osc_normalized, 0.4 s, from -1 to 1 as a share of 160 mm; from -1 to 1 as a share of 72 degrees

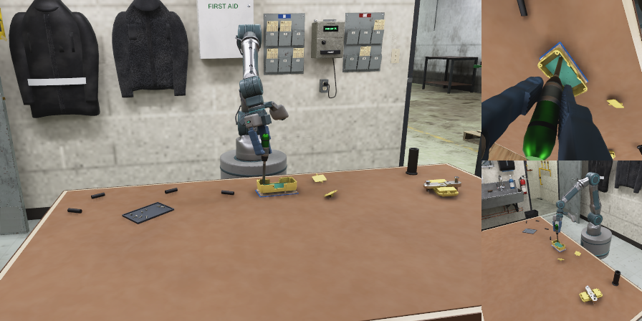R 427 208 159, 10 28 -96, -94 35 0, 29. Base. Camera 1810 649 550, -89 -35 -28, -36 93 -2

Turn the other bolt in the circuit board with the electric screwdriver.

[-0.001, -0.022, 0.002, 0.000, 0.000, 0.000, 1.00, 0.000, 0.000, 0.000]
